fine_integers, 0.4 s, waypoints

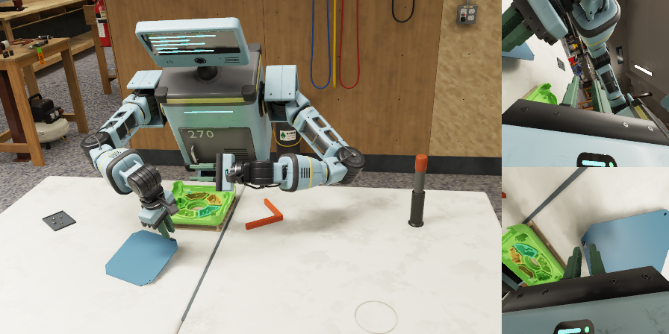R 554 -59 86, -26 10 -96, 90 -33 -28, 16. L 441 8 227, 0 -100 -1, -50 0 86, 24. Base. Camera 1745 423 868, -89 -16 -42, -15 99 -7
55389,-5888,8638,-23737,-16594,2276,1603,44054,786,22655,15358,-4159,4139,2442,0,0,0

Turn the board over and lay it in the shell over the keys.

54680,-5529,6307,-23949,-16481,2239,1603,44060,789,22651,15360,-4159,4139,2442,0,0,0
